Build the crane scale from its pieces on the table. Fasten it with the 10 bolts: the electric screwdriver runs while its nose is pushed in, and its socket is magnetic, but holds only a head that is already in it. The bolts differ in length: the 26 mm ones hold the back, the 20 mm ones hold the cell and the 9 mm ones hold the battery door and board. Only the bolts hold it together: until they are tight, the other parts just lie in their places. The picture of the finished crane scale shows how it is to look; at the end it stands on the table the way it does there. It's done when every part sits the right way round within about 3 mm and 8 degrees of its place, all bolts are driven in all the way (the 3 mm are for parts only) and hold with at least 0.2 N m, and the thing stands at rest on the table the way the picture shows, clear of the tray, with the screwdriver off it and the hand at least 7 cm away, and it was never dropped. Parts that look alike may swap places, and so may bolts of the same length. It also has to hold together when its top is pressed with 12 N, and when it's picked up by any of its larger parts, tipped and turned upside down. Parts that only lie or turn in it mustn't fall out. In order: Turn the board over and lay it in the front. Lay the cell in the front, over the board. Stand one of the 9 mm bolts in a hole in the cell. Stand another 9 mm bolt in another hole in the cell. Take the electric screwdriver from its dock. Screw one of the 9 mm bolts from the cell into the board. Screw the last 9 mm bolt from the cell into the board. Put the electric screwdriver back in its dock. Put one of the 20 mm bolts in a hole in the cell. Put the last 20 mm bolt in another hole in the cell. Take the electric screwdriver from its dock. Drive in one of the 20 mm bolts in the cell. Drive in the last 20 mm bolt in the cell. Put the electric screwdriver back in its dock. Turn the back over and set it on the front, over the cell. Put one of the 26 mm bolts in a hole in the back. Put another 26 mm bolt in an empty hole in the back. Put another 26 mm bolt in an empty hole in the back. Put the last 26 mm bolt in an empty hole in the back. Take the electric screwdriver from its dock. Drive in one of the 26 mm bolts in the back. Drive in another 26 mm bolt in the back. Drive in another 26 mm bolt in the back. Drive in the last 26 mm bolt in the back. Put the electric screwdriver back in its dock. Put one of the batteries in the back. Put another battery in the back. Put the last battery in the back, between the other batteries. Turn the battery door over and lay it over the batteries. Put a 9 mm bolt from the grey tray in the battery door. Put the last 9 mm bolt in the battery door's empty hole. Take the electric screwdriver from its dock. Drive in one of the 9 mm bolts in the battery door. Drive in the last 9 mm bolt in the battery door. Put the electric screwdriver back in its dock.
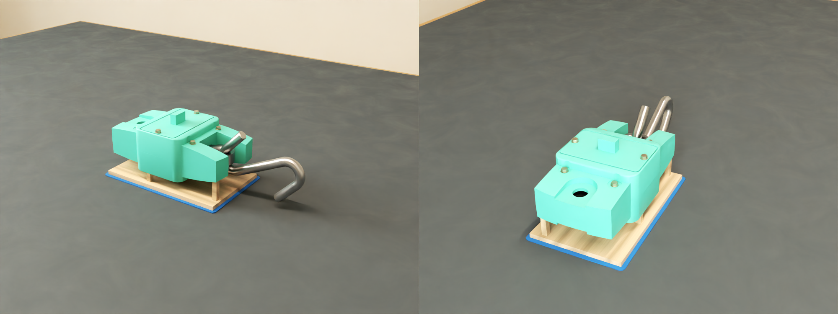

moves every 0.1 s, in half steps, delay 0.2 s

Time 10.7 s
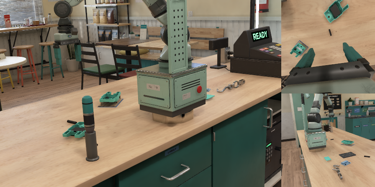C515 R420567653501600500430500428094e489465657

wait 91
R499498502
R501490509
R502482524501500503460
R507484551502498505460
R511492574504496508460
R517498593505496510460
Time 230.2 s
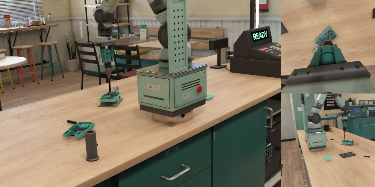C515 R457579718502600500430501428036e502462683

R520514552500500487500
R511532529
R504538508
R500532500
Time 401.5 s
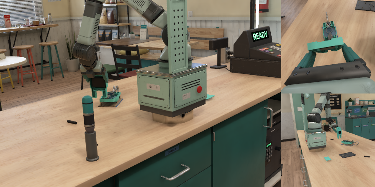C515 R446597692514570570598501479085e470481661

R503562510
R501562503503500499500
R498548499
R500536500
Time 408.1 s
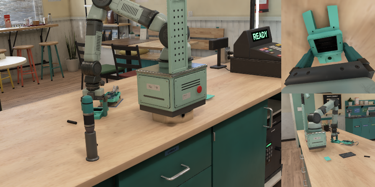C515 R441637673500600500598500480094e461500686

R503498522
R503496516
R502494507
hold
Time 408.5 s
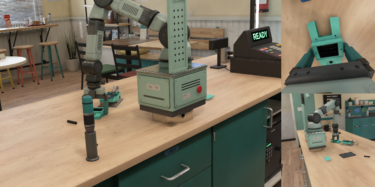C515 R442637678500600500598500480094e463500691

hold
R500500500501500498492
hold
hold
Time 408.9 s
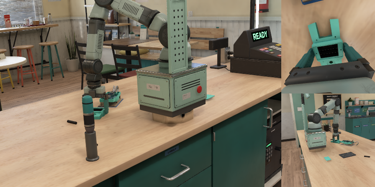C515 R442636679500600500598500480094e464500692

hold
R499500502499500502492
hold
R500500500500500500492
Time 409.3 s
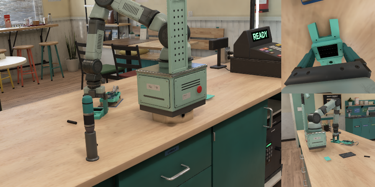C515 R442636678500600500598500479085e464500693

hold
hold
R500498500
R501494498
R500486500
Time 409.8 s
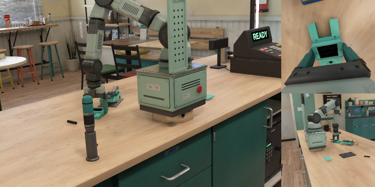C515 R442636679500600500598500479085e464500692

R502480501
R501480503
R497482501
R498488499
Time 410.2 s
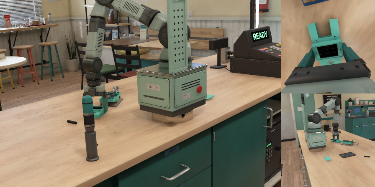C515 R442633678500600500598500479085e466498693

R500496500
hold
hold
hold
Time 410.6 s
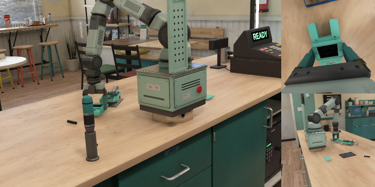C515 R442631679500600500598500479085e467496694

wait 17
R500498500
R500488500
R501474504
R505454517
R511438534
R515436559
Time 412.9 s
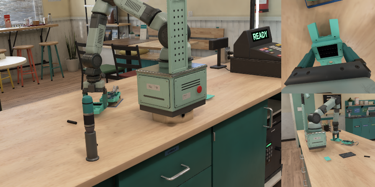C515 R442628679500600500598500480085e469494695

R519444577
R522458587
R524468592
R528476598
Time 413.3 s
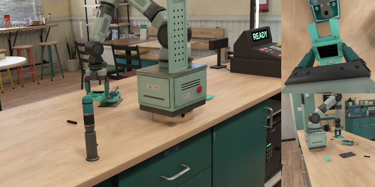C515 R445615691500600500598500480085e483486706

R530486598
R531500596e556512552
R529514585
R519532560
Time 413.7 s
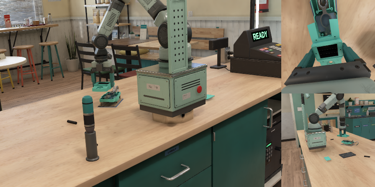C515 R451610711500600500598500479085e497484717

R513546541
R506546519
R504538506
R500526500
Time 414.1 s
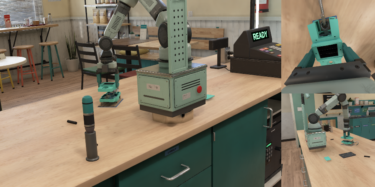C515 R455615724500600499598499479085e502490726

R500516500
hold
hold
hold
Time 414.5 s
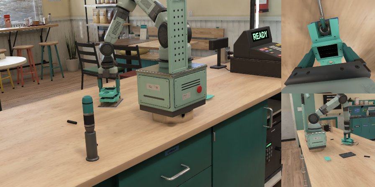C515 R456622726500600500598500479085e498494727

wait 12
R500504500
R500506500
R498506499
hold
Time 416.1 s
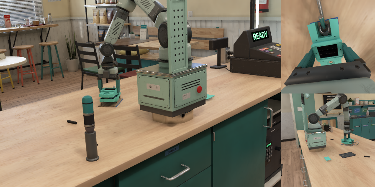C515 R456623726500600500598500479085e498494727

R500502500
R503502499
hold
R502502501
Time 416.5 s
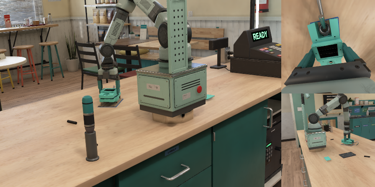C515 R456624726500600500598500479085e497495727

hold
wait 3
R500504500
hold
hold
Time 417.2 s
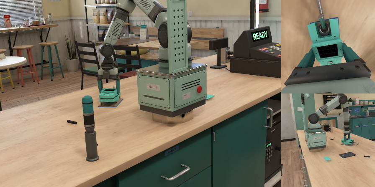C515 R456624726500600500598500480085e497495727

hold
hold
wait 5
Re483492483
hold
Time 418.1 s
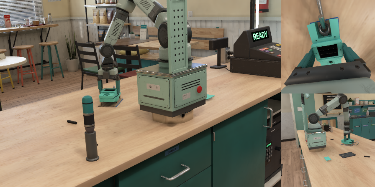C515 R456624726500600500598500479085e497495726

R499500502
hold
hold
hold
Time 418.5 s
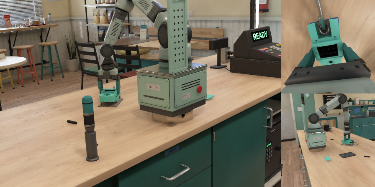C515 R456624726500600500598500479085e495494724

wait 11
R500500500
R502502501
R502504501
R500504500
hold
R499504502
hold
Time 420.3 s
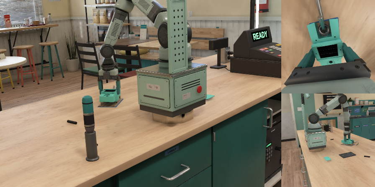C515 R456625726500600500598500479085e495494725

hold
R500502500
hold
hold
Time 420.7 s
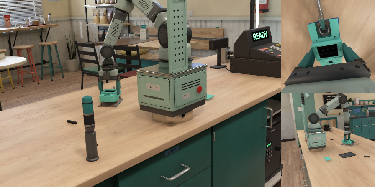C515 R456625726500600499598500480085e495495725

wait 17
R500502500502500501514
hold
hold
hold
hold
hold
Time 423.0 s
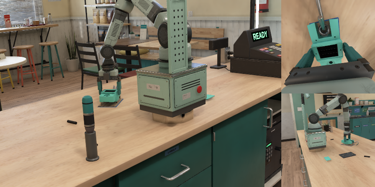C515 R456625726500600500598500479094e495495725

hold
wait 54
R500494500
R500484500
R500468500
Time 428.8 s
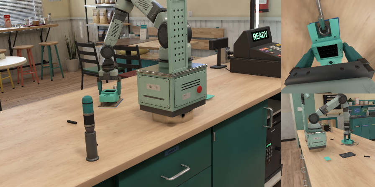C515 R456625726500600500598500480094e494495724

R504450501498500499460
R525444507493502502460
R557454519485504505460
R584470526478506509460
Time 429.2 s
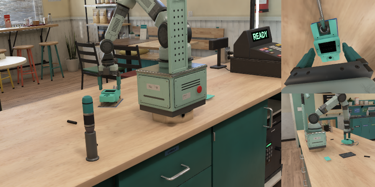C515 R457617726500600499598500480083e499490724

R596486528472508511460
R603500527471508511468
R604508525472506511500
R599510521473506509500
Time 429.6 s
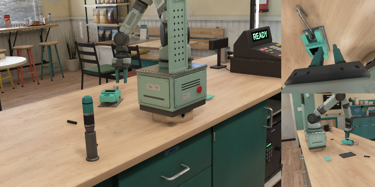C515 R475611732493598482597503474026e524488732

R602510524471508509500
R598510523471506509500
R596514522473506509500
R602516524473506509500
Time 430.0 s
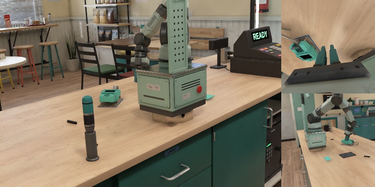C515 R496613737484592463595504469015e554498738

R604514525471506509500
R600516524472506507500
R600520524472506507500
R599524521474506508500
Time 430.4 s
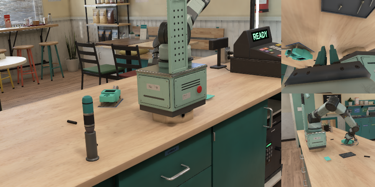C515 R518616742476581446593504464015e577511737

R589528518475504506500
R572530513479502505500
R560536509482502504500
R541538504489502502500
